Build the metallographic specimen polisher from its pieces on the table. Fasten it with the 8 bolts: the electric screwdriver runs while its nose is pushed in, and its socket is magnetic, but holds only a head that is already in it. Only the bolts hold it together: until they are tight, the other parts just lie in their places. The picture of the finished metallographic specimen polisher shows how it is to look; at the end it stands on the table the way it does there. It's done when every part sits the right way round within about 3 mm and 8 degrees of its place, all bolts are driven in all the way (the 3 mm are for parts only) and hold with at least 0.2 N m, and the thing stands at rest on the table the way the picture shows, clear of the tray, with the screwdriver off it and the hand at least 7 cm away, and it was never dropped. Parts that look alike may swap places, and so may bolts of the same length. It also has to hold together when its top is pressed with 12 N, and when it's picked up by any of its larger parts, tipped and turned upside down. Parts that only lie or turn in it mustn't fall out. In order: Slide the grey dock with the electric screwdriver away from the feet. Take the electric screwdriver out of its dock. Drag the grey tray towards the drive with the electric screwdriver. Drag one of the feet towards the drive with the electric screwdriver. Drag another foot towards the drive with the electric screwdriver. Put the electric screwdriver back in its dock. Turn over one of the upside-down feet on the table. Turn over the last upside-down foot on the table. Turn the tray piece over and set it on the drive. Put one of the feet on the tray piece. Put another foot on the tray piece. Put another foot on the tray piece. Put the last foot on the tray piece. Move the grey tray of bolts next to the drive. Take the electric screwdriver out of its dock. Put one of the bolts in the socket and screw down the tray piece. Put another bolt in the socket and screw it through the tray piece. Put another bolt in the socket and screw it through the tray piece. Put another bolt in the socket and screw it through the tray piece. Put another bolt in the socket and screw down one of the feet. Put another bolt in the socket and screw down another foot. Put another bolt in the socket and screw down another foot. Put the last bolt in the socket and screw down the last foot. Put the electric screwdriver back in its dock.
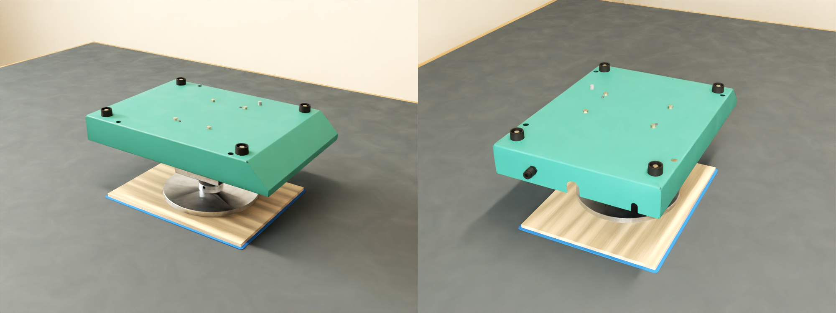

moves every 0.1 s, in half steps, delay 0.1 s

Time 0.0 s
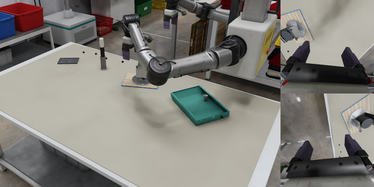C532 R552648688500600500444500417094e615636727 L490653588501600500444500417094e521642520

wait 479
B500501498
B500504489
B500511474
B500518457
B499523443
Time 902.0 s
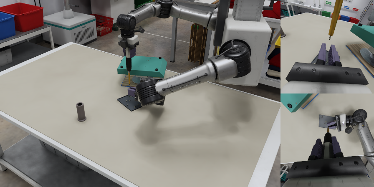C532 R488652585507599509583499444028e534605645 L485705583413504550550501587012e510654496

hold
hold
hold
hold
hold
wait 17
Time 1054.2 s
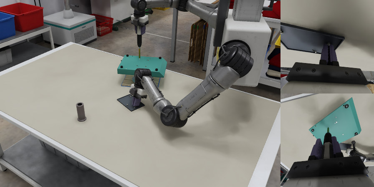C532 R503650663506599509583500444028e572611696 L493723573477595480564500423002e540697510

R502506499501500497500
hold
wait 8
R502502499
R502498499
R501498497
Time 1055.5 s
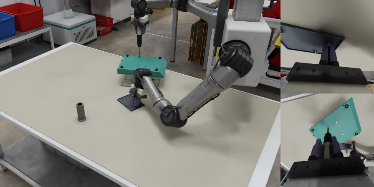C532 R503650663506599509583500444028e572611696 L493723573477595480564500423002e540697510

R501500496
R502498499
R505498502
R501498504
R496500499
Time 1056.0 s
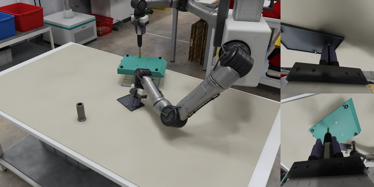C532 R503650663506599510583500444028e572611696 L494723573477595480564500423002e540697510

R499500496
R507498495
R505498502
R496498508
R496498501499500496500
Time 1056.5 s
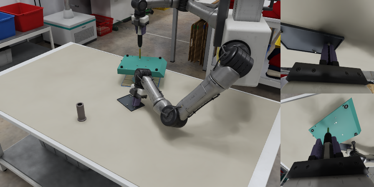C532 R504650663506599510583501444028e573611696 L494723572477595480564500423002e540697510

R501498491
R504498499
R503500509
R499498504
R495498493
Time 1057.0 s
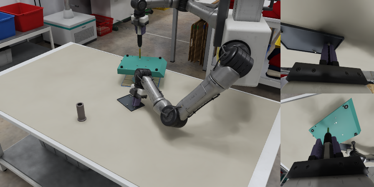C532 R503650663506599509583500444028e572611696 L494723572477595480564500423002e540697510

R502498493
R511498500
R504498505
R491500505
R492502501
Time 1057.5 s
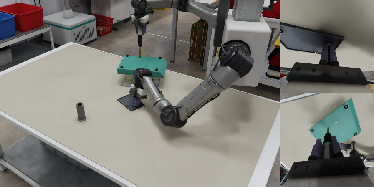C532 R504650663506599509583500444028e573611697 L494723572477595480564500423002e540697510

R502504499
R506504500501500502500
hold
hold
hold
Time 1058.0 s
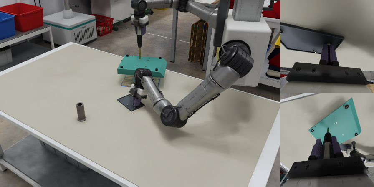C532 R503651663506599509583500444028e572612696 L494723572477595480564500423002e540697510

hold
hold
hold
hold
hold
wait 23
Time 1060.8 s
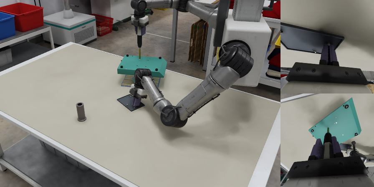C532 R503651663506599509583500444028e572612696 L494723572477595480564500423002e540697510

hold
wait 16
R500500500
R500504500
R500506500
R502506499
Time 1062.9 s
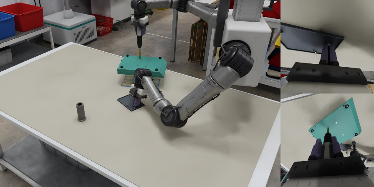C532 R503651663506599509583500444028e572612696 L494723572477595480564500423002e540697510

R502508499
R502512499
hold
hold
R502508499
